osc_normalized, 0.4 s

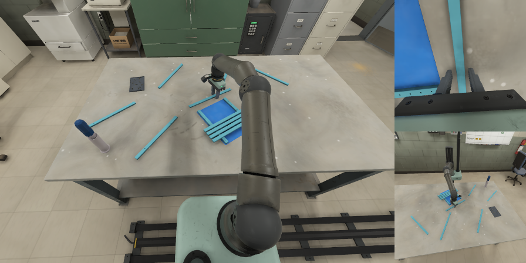R 745 22 12, 0 0 -100, 87 50 0, 34. Base. Camera 4 149 671, 57 -1 -82, -2 -100 0

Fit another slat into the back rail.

[0.003, -0.002, 0.011, 0.000, 0.000, 0.000, 1.00, 0.000, 0.000, 0.000]
